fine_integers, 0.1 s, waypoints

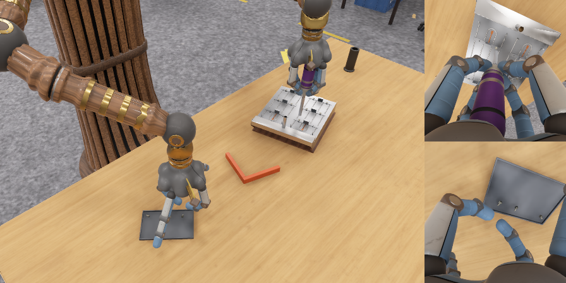R 744 -275 796, 0 0 -100, -93 -37 0, 13, tips 0 -16 163, 146 0 158, 0 16 162, -145 0 158. L 747 248 950, 5 2 -100, -15 -99 -2, 19, tips 0 20 177, 21 0 177, 0 -19 177, -17 0 178. Base. Camera 1260 -660 1630, -53 51 -68, 69 72 0
74353,-27481,79589,26015,-17541,30,1266,0,-1616,16251,14576,-40,15786,-41,1611,16243,-14547,-19,15776,74721,24778,95007,-31116,2341,-823,1889,0,1997,17677,2133,27,17732,25,-1852,17668,-1717,40,17760,0,0,0

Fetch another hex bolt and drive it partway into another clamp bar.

74361,-27497,79527,25940,-17556,19,1273,0,-1574,16250,14534,-42,15834,-41,1623,16239,-14583,-21,15734,74711,24783,95150,-31070,2351,-721,392,300,689,16871,-1253,-209,15239,439,745,15979,216,-194,16578,-3,-31,-9
